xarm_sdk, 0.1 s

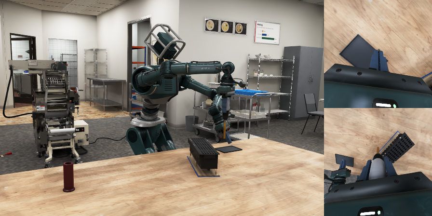R 603 -285 296, 0 -1 -100, 0 -100 1, 35. L 538 -8 64, 51 1 -86, 3 -100 1, 2. Base. Camera 1100 -1676 502, -53 84 -14, 84 54 2
right.set_servo_cartesian([603.2, -285.1, 296.1, 179.7, 0.1, 0.1])
right.set_gripper_position(268)
left.set_servo_cartesian([538.3, -8.4, 63.9, 179.4, -30.4, 2.1])
left.set_gripper_position(16)
base.move(0.0, 0.0, 0.0)

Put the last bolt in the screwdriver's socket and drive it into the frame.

right.set_servo_cartesian([597.9, -236.3, 308.1, 179.8, 0.2, 0.1])
right.set_gripper_position(0)
left.set_servo_cartesian([548.9, -49.4, 84.0, 178.9, -45.6, -7.7])
left.set_gripper_position(33)
base.move(-0.1, -0.2, 0.0)
